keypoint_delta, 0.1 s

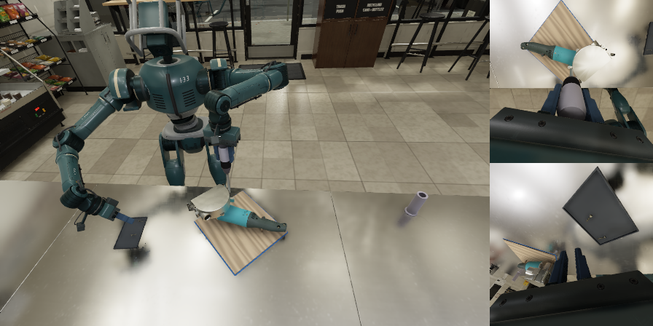R -495 751 532, 52 84 12, -75 39 53, 15. L -98 525 621, -1 100 0, -95 -1 32, 38. Base. Camera 1618, -4 67 74, 100 6 0

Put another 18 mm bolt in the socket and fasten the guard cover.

R499511499479515495494501504 L508519503535501488464501512 B500500500
